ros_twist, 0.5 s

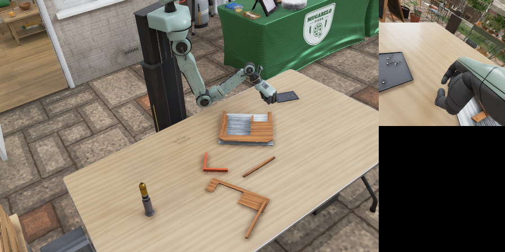R 476 334 62, -2 16 -99, 100 -6 -3, 6, tips 22 39 129, 24 74 131, 8 53 89, -13 49 79. Base. Camera 1351 -1244 1331, -56 54 -63, 75 66 -10

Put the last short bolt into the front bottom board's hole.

twist: {linear: {x: -0.032, y: 0.203, z: -0.037}, angular: {x: 0.00, y: 0.00, z: 0.38}}
gripper: {position: 0.005}
thumb: {thumb_x: 0.000, thumb_y: 0.000, thumb_z: 0.000}
index: {index_x: 0.000, index_y: 0.000, index_z: 0.000}
middle: {middle_x: 0.000, middle_y: 0.000, middle_z: 0.000}
ring: {ring_x: 0.000, ring_y: 0.000, ring_z: 0.000}
cmd_vel: {linear: {x: 0.000, y: 0.000}, angular: {z: 0.000}}
